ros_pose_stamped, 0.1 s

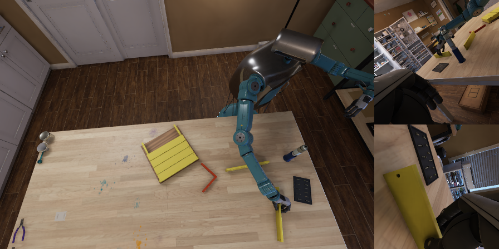R 715 -484 36, 43 -28 -86, 64 77 7, 6, tips 15 36 124, 21 56 125, 4 58 125. L 538 251 141, -2 -31 -95, -40 87 -28, 36, tips 15 -21 125, 21 -72 125, 4 -72 126. Base. Camera 473 -873 1157, -41 21 -89, 55 83 -6
right_pose: {position: {x: 0.7147, y: -0.4840, z: 0.0364}, orientation: {x: 0.338, y: 0.903, z: -0.058, w: 0.260}}
right_gripper: {position: 0.0056}
right_thumb: {thumb_x: 0.0152, thumb_y: 0.0364, thumb_z: 0.1240}
right_index: {index_x: 0.0210, index_y: 0.0565, index_z: 0.1253}
right_middle: {middle_x: 0.0040, middle_y: 0.0576, middle_z: 0.1249}
left_pose: {position: {x: 0.5375, y: 0.2508, z: 0.1414}, orientation: {x: 0.201, y: -0.967, z: 0.151, w: 0.041}}
left_gripper: {position: 0.0356}
left_thumb: {thumb_x: 0.0145, thumb_y: -0.0214, thumb_z: 0.1245}
left_index: {index_x: 0.0210, index_y: -0.0721, index_z: 0.1251}
left_middle: {middle_x: 0.0036, middle_y: -0.0718, middle_z: 0.1257}
base: {forward: 0.0000, left: 0.0000, turn_left: 0.000}

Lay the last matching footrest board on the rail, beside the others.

right_pose: {position: {x: 0.7148, y: -0.4840, z: 0.0384}, orientation: {x: 0.338, y: 0.903, z: -0.058, w: 0.260}}
right_gripper: {position: 0.0000}
right_thumb: {thumb_x: 0.0172, thumb_y: 0.0541, thumb_z: 0.1175}
right_index: {index_x: 0.0198, index_y: 0.0456, index_z: 0.1208}
right_middle: {middle_x: 0.0044, middle_y: 0.0535, middle_z: 0.1224}
left_pose: {position: {x: 0.5374, y: 0.2509, z: 0.1414}, orientation: {x: 0.201, y: -0.967, z: 0.151, w: 0.041}}
left_gripper: {position: 0.0354}
left_thumb: {thumb_x: 0.0147, thumb_y: -0.0215, thumb_z: 0.1245}
left_index: {index_x: 0.0209, index_y: -0.0720, index_z: 0.1251}
left_middle: {middle_x: 0.0036, middle_y: -0.0719, middle_z: 0.1257}
base: {forward: -0.0002, left: -0.0001, turn_left: 0.000}
